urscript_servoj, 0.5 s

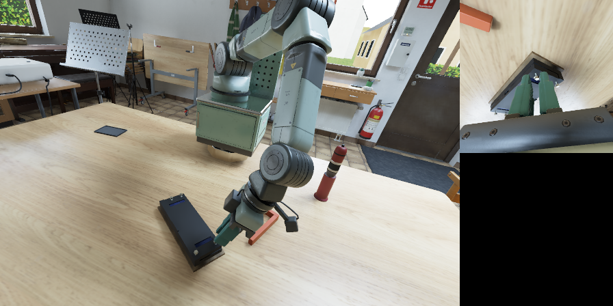R joints -44 63 -18 87 -12 39 120, 491 165 63, 13 -40 -91, 97 25 3, 14. Camera 804 250 458, -84 -25 -49, -35 93 12
servoj([-0.7620, 1.1058, -0.3194, 1.5104, -0.2175, 0.6821, 2.1028])
rq_move(216)

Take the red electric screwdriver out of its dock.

servoj([-0.8383, 0.9224, -0.2736, 1.7134, -0.2673, 0.6192, 2.0636])
rq_move(61)
